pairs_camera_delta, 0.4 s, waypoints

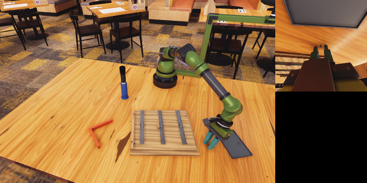R 330 244 829, -26 84 48, 41 55 -73, 22. Camera 720, -2 -80 -60

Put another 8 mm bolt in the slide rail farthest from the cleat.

position x=-6 y=+5 z=-1 rotation rx=+10.0 ry=+13.1 rz=-18.2
